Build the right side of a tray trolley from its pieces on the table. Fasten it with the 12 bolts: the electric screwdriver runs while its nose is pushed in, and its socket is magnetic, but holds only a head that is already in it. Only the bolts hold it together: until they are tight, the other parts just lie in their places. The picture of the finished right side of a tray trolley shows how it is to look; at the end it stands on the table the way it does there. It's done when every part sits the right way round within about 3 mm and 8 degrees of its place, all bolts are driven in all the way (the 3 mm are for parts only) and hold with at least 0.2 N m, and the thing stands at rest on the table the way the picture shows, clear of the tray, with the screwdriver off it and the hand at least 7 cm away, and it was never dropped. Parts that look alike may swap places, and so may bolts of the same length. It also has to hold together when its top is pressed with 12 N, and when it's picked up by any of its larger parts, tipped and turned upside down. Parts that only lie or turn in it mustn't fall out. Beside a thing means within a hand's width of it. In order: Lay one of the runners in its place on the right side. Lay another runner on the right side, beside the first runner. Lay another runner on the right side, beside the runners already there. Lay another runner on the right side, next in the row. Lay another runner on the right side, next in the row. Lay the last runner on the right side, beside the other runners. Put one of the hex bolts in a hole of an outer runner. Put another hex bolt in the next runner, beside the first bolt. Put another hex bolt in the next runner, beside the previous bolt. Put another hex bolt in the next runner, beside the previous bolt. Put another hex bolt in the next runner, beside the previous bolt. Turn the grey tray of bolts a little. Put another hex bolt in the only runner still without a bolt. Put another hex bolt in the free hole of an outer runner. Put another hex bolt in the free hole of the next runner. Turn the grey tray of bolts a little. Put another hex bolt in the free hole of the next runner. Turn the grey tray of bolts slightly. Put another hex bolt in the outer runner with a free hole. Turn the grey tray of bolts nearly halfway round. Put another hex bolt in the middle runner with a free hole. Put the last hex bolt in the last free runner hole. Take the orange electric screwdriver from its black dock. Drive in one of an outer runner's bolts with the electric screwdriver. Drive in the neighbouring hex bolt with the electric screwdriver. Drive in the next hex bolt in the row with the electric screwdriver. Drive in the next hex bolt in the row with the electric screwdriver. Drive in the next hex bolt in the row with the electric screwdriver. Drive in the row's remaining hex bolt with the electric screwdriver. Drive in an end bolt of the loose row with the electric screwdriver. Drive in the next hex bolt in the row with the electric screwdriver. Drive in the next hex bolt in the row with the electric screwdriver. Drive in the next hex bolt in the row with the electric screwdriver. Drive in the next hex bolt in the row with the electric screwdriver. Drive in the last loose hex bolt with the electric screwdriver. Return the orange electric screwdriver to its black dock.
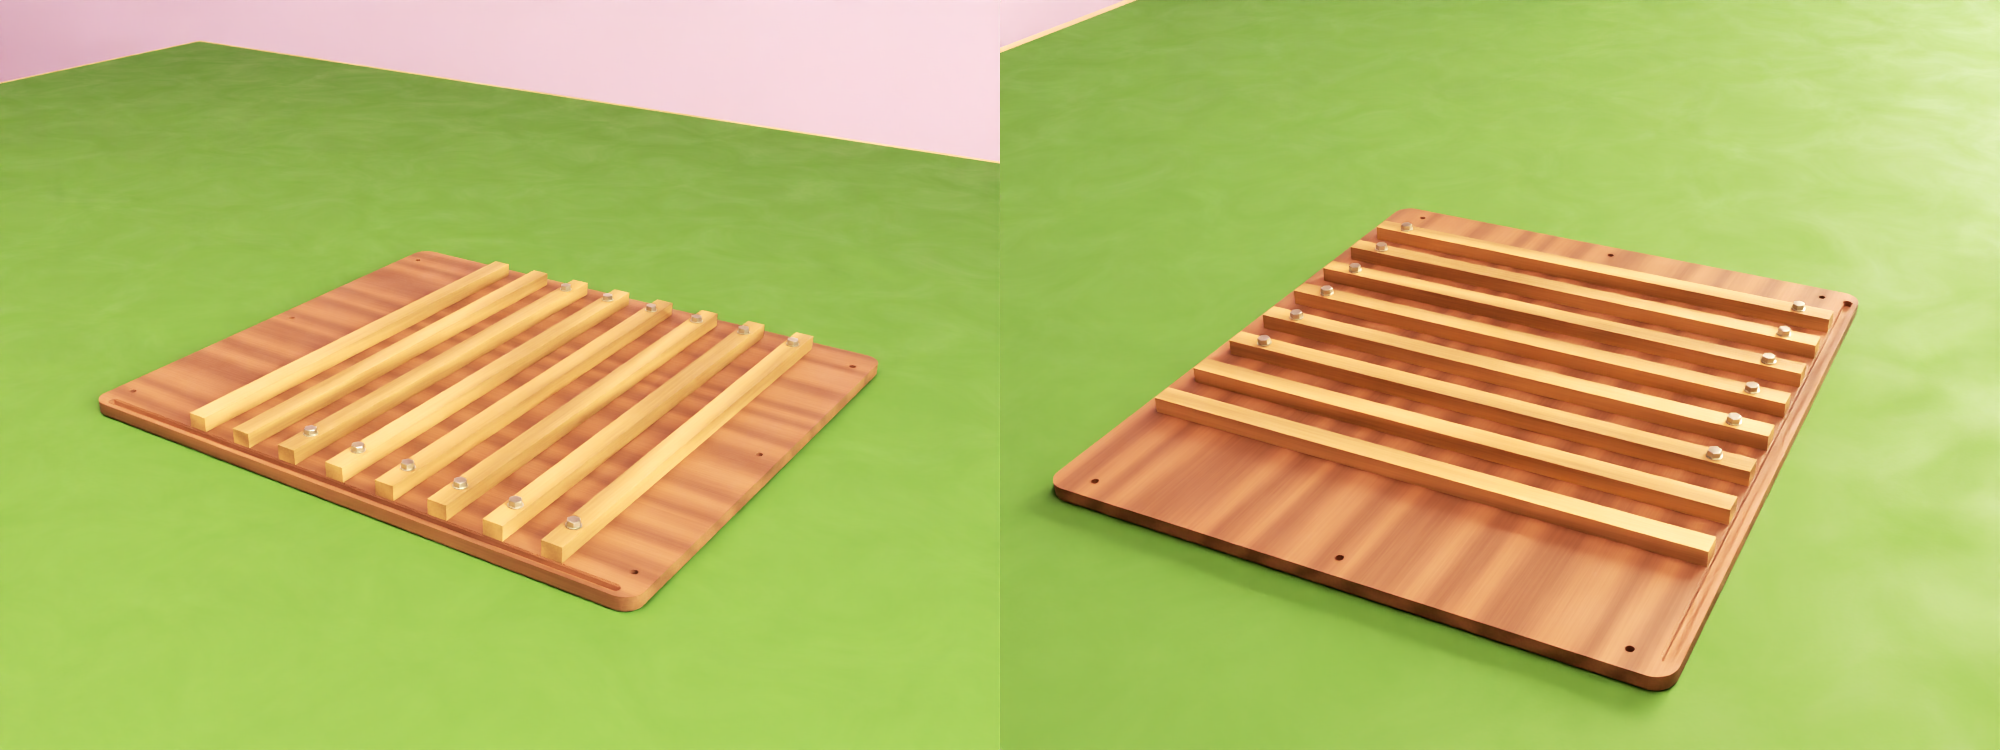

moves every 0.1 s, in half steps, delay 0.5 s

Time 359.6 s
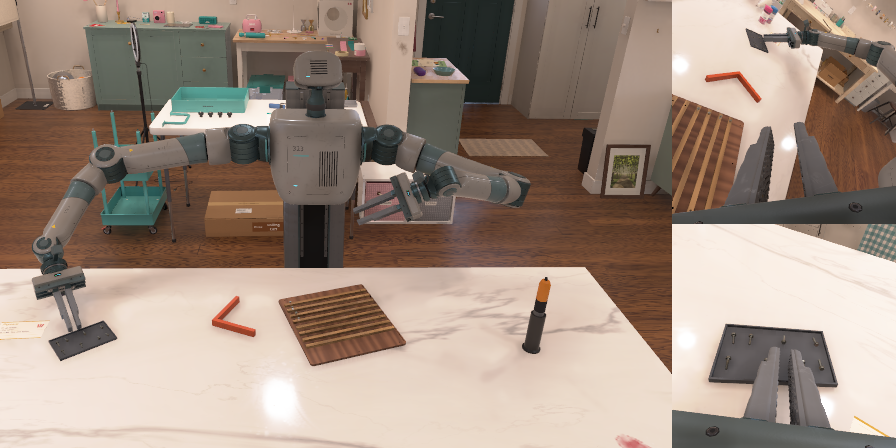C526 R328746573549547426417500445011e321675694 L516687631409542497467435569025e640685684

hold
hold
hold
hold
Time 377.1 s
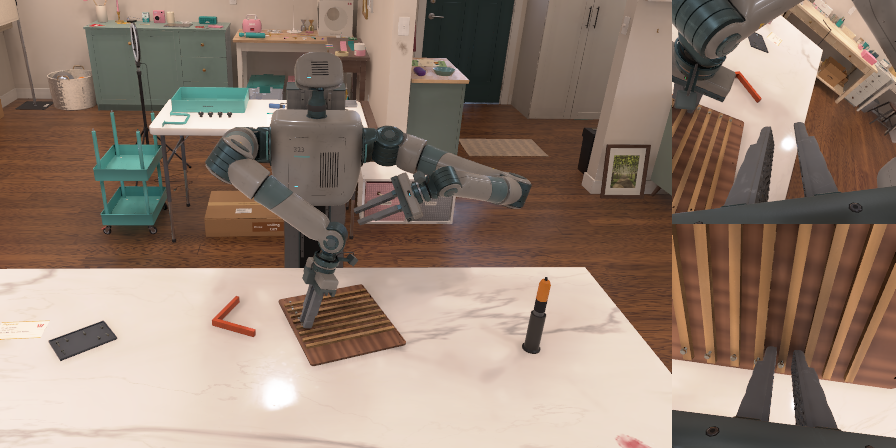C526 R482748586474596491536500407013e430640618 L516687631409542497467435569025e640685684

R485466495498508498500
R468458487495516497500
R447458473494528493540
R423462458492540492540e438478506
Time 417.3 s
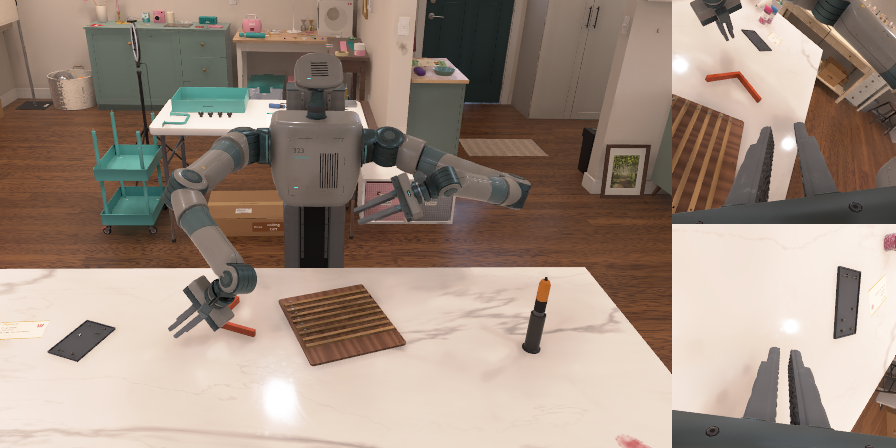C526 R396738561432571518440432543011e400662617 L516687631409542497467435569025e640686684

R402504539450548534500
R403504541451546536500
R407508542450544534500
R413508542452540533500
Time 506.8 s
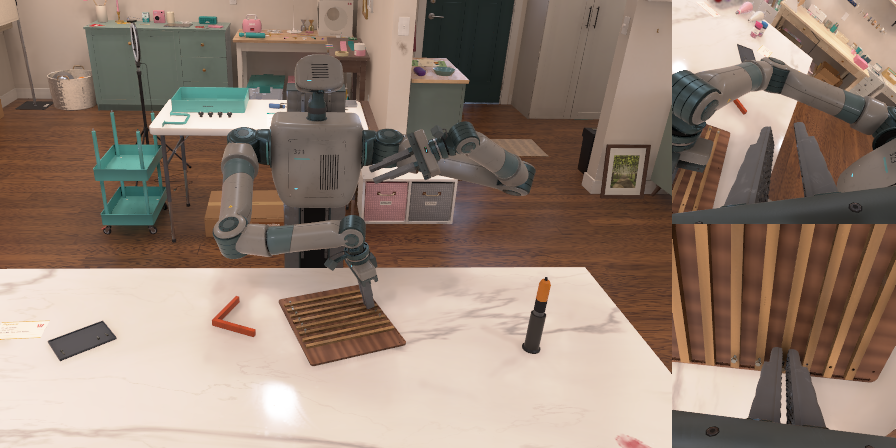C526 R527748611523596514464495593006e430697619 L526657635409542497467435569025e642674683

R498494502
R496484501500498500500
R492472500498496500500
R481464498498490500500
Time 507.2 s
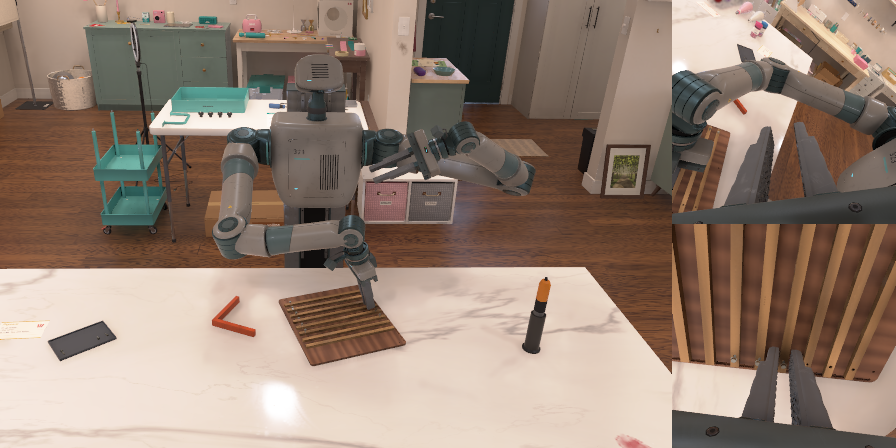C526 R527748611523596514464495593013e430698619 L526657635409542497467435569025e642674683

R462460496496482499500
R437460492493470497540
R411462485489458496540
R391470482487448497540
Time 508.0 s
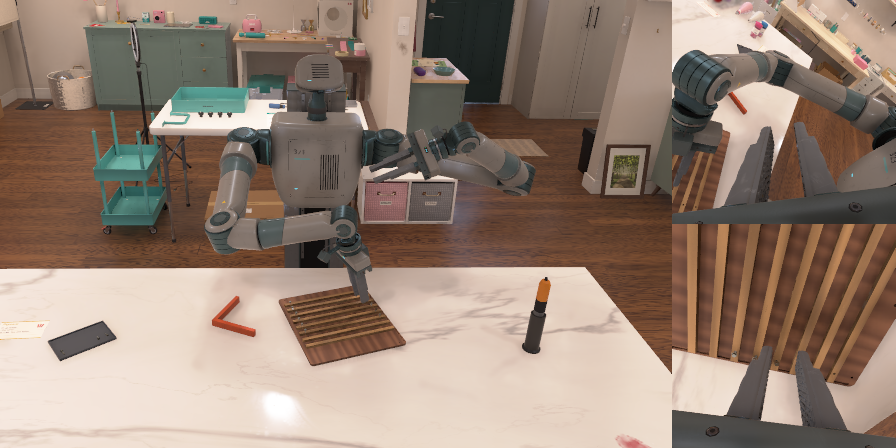C526 R519740610522597514451499587043e425693617 L526657635409542497467435569025e642674683

R373482475485434497500
R371482474485434497500
R369484474487434499500
R371484476487434499500
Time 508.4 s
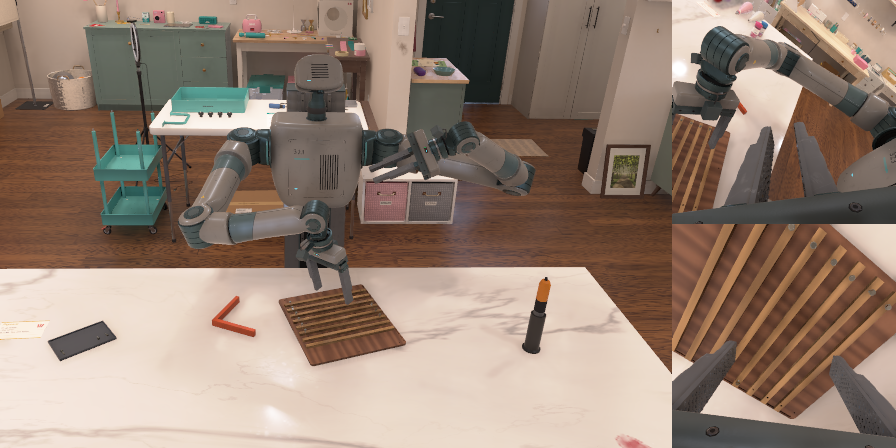C526 R498736605520597512423508563119e407690618 L526657635409542497467435569025e642674683

R371486476487434499500
R371488476487434499500
R370490478487434499500
R370490478488434501500
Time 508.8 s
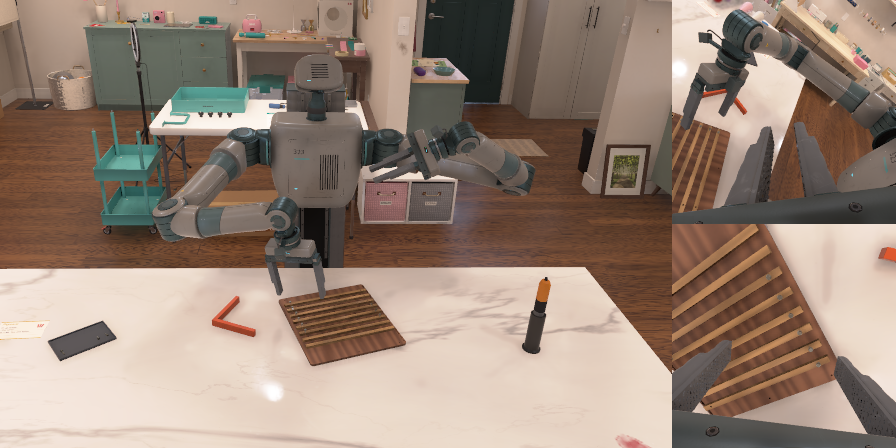C526 R475733600517598510404514525119e389687622 L526657635409542497467435569025e642674683

R370488478490434500500
R370486476490434500500
R371488474490434500500
R369490474490434500500
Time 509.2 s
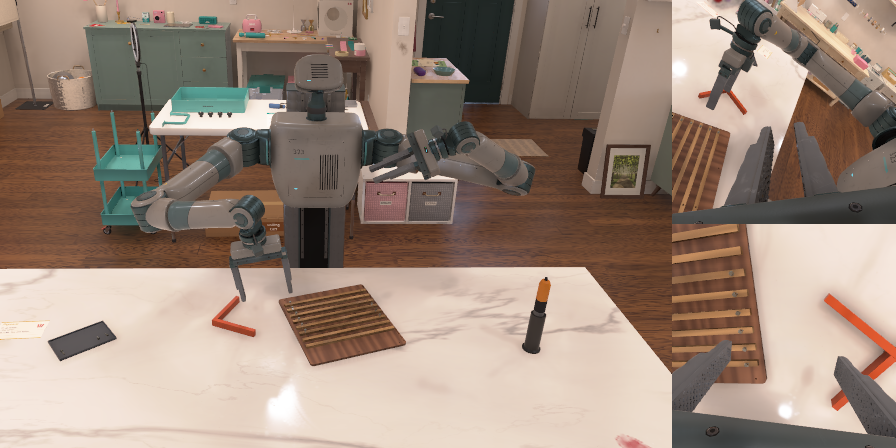C526 R452731595515598509403516483119e372684629 L526657635409542497467435569025e642674683

R369490474490434502500
R370492476490434502500
R371494476490434502500
R372496478492434502500
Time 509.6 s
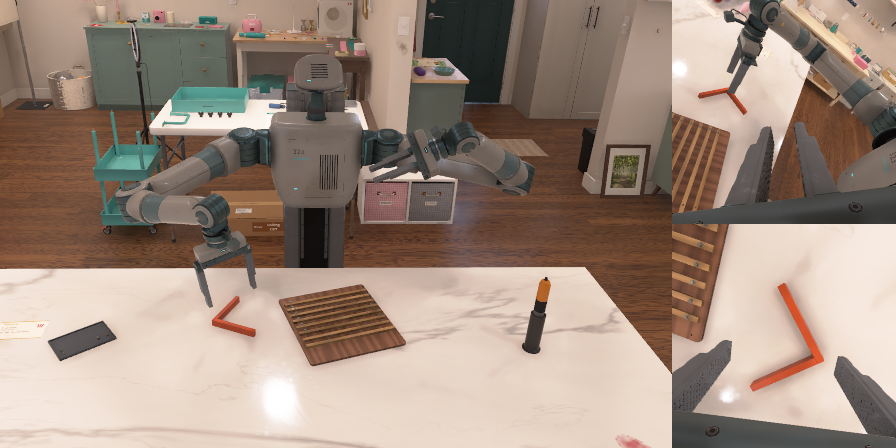C526 R428729590512599508418514444119e359682638 L525657635409542497467435569025e642674683

R370494478493432504500
R370494478493432504500
R371494476493434504500
R373494475493434504500
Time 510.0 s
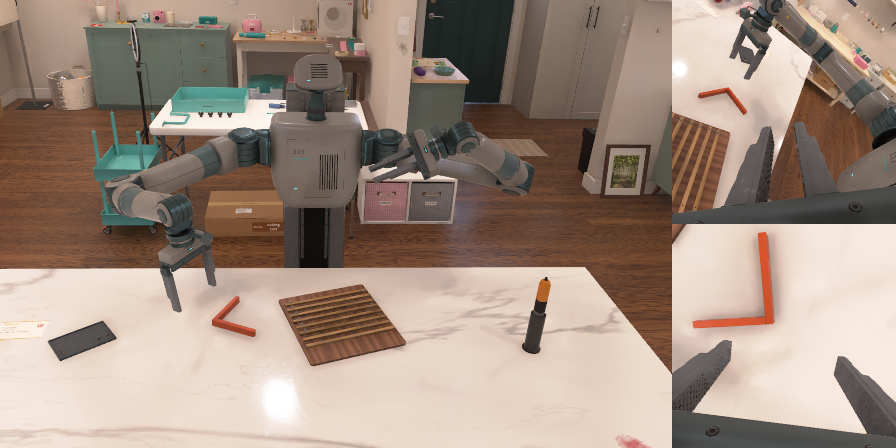C526 R404728585509599506448510415119e349679646 L525657635409542497467435569025e642674683

R375494475493434504500
R378494477493432504500
R376496477495434505500
R383496480495438505500
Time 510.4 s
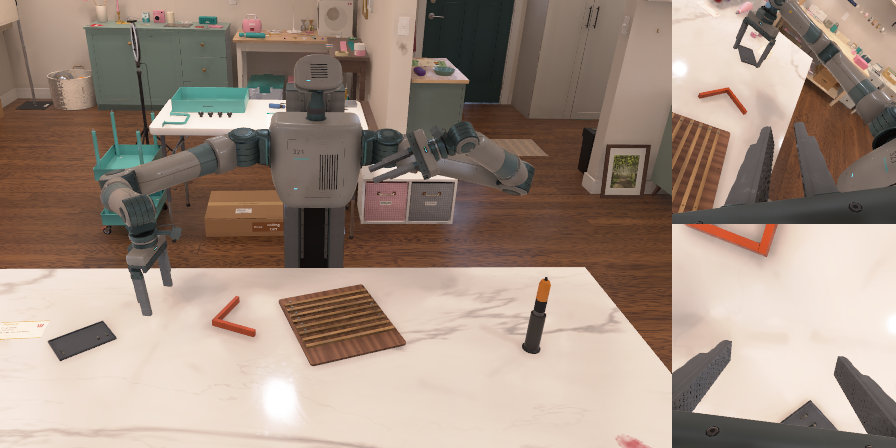C526 R381727581506600505488505401119e343677653 L525657635409542497467435569025e642674683

R395498481495446505500
R418498484497456505500
R442496489497468505500
R465496491497480503500
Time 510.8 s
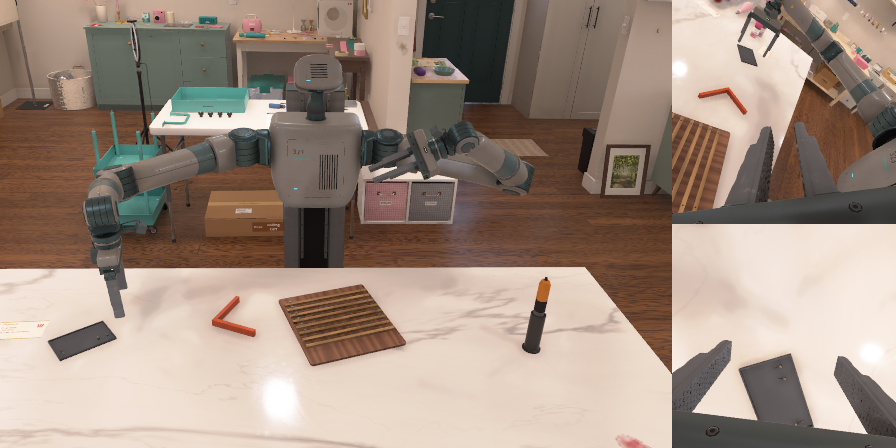C526 R358726576504600503530501405119e340675656 L525657635409542497467435569025e642674683

R483496496498490502500
hold
hold
R502498502
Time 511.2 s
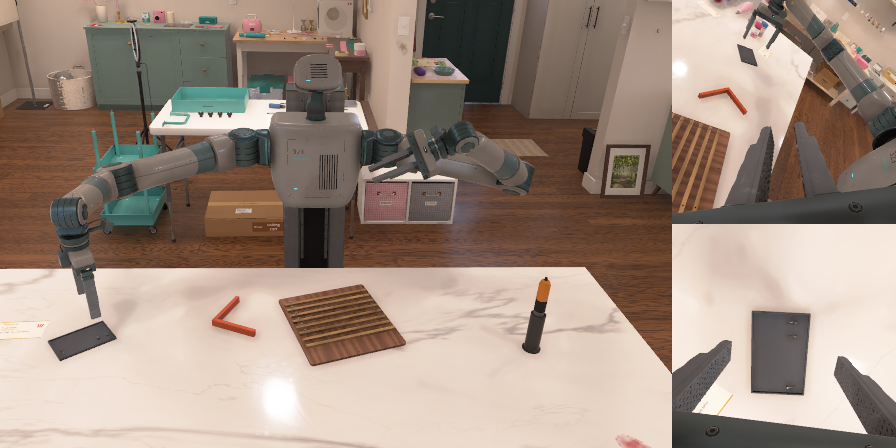C526 R340726572501600502559500419119e340673656 L525657635409542497467435569025e642674683

hold
hold
hold
hold
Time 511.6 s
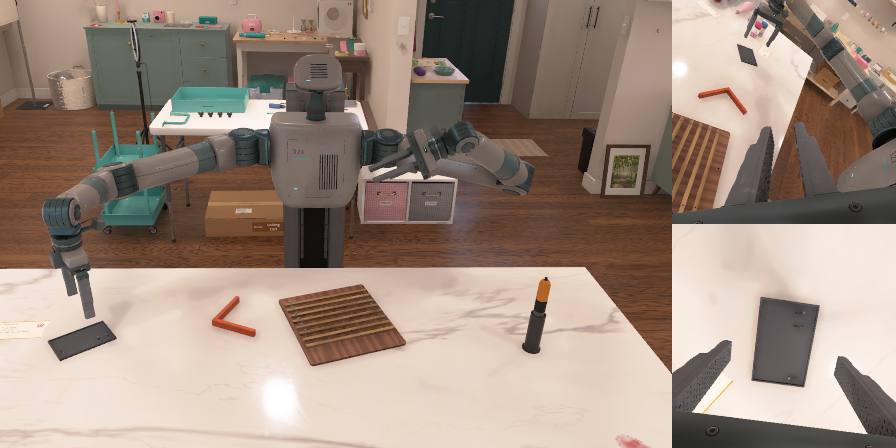C526 R337726571501600501564500423119e341672655 L525657635409542497467435569025e642674683

hold
hold
hold
hold
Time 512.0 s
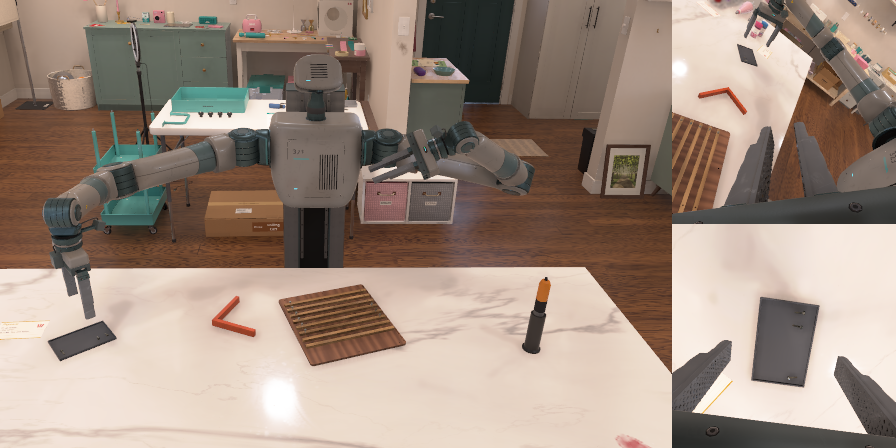C526 R337726571500600501564501423119e341672655 L525657635409542497467435569025e642674683

hold
hold
hold
hold
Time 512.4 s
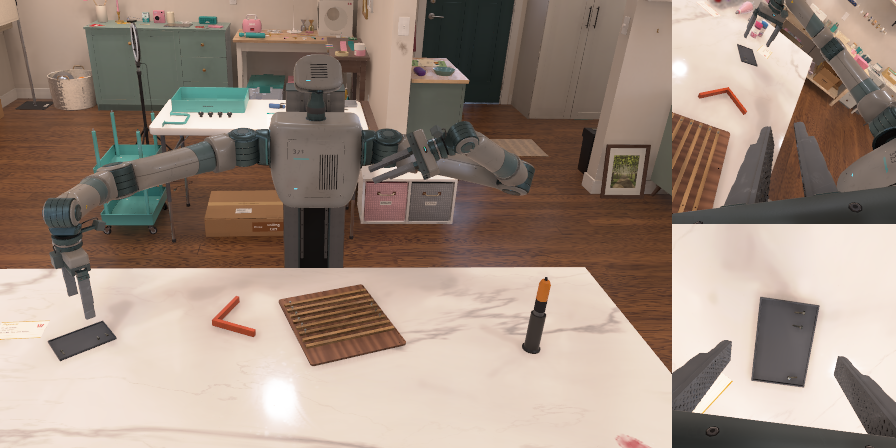C526 R337726571500600501564501423119e341672655 L525657635409542497467435569025e642674683

hold
hold
hold
hold
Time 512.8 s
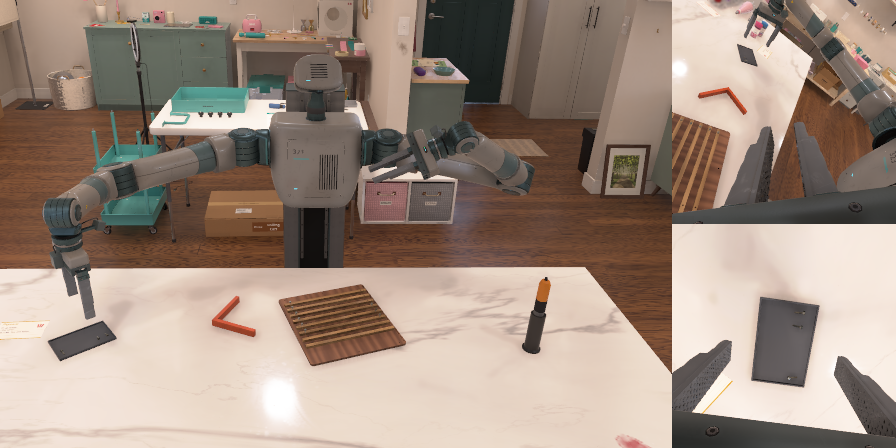C526 R337726571500600501564501423119e341672655 L525657635409542497467435569025e642674683

hold
hold
hold
hold
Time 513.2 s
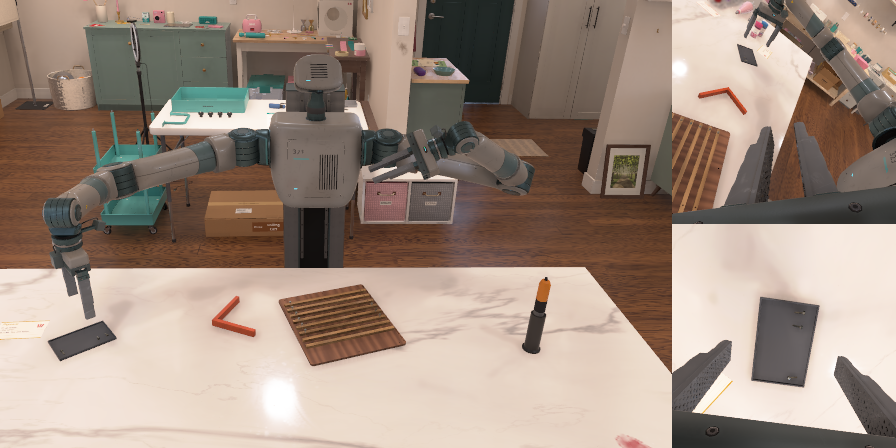C526 R337726571500600501564501423119e341672655 L525657635409542497467435569025e642674683

hold
hold
hold
hold
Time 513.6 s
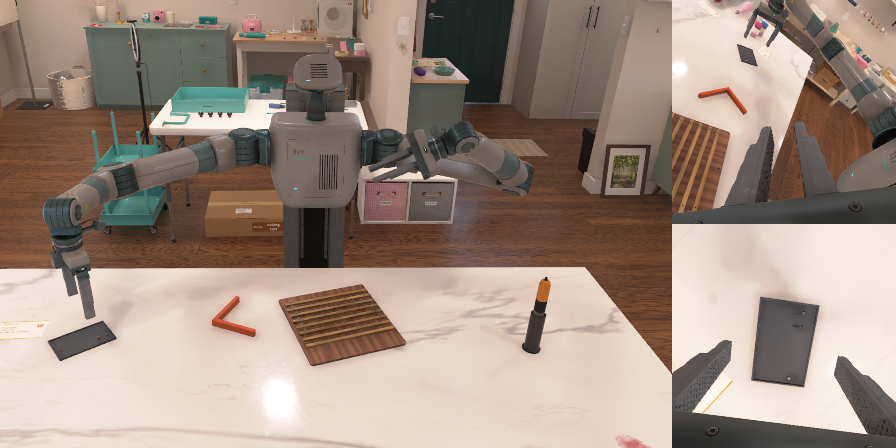C526 R337726571500600501564501423119e341672655 L525657635409542497467435569025e642674683

hold
R500508500
R500522498498500500500
R497548497
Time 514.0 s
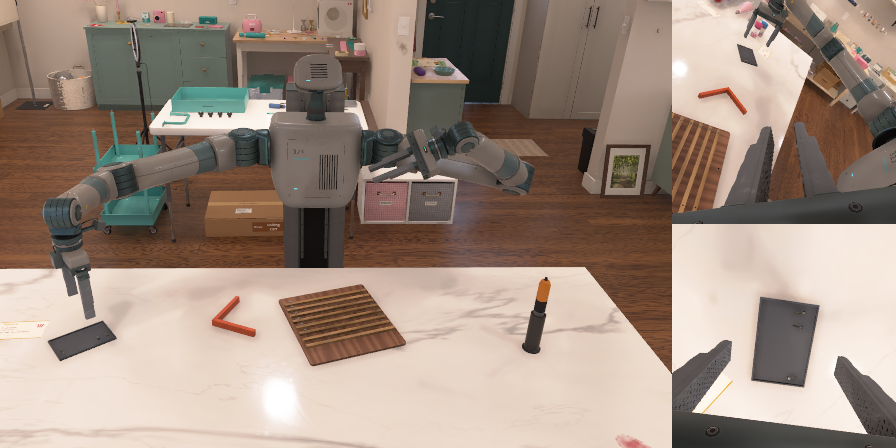C526 R337726571500600501564501423119e341672655 L525657635409542497467435569025e642674683

R493570495
R490584492
R490584492
R490568494
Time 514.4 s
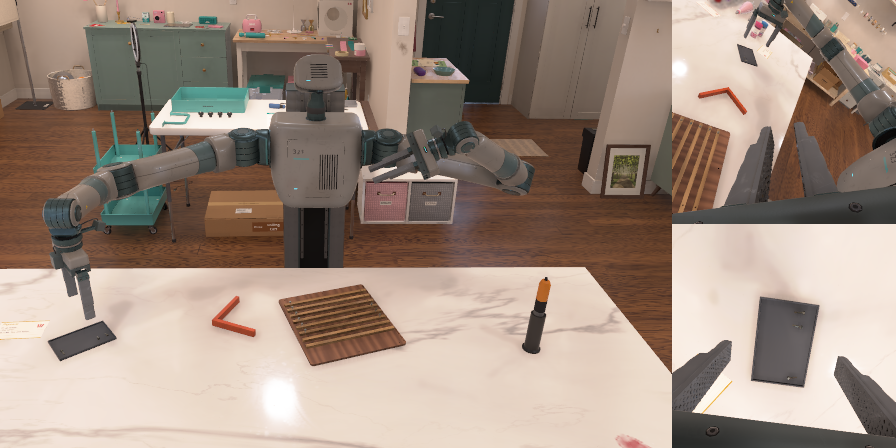C526 R337727571500600501564500423119e341673655 L525657635409542497467435569025e642674683

R493550497
R496534499
R498526500
R500518502
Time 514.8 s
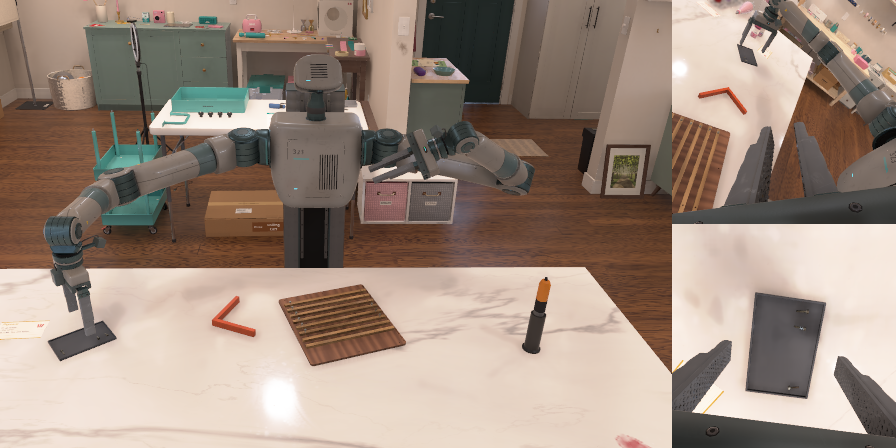C526 R335740569500600500564500423119e341677654 L525657635409542497467435569025e642674683

R500514502
hold
hold
hold
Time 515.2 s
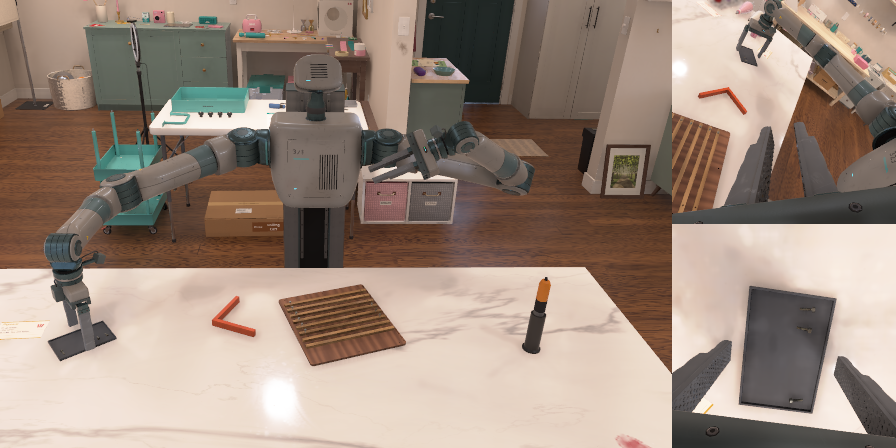C526 R334750569500600500564500423119e343682653 L525657635409542497467435569025e642674683

R502496502500498500460
R502498502500498500460
R502498502500500500460
R500498502500500500490
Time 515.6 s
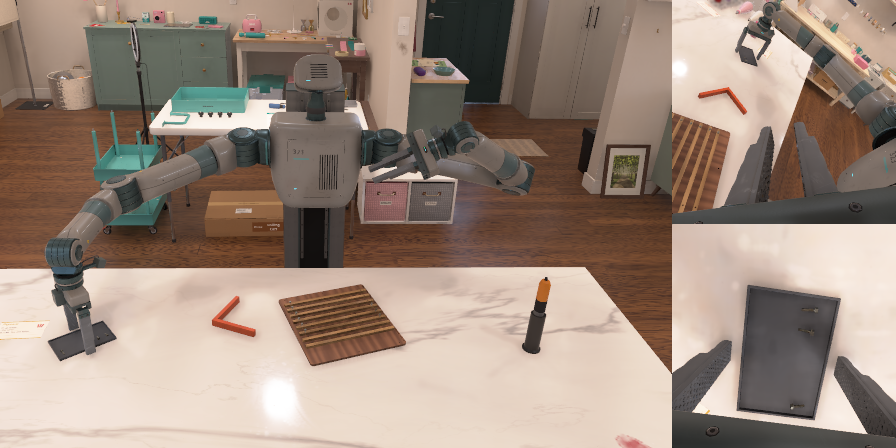C526 R334752569500600500564500423119e343683653 L525657635409542497467435569025e642674683

R500498502500500500490
R500498502500500500490
hold
hold
